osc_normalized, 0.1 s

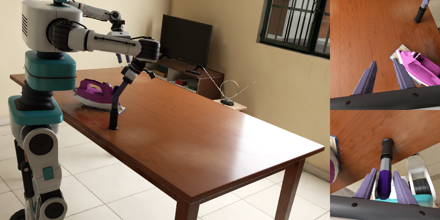R 338 -36 156, -42 24 -88, -49 -87 0, 44. L 507 320 255, 11 -52 -85, -98 -22 0, 43. Base. Camera -276 -1712 726, 44 84 -32, 89 -43 12

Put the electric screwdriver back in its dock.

[0.032, -0.017, 0.071, 0.000, 0.000, 0.000, 0.31, 0.000, 0.000, 0.000, 0.000, 0.000, 0.000, 0.32, 0.000, 0.000, 0.000]
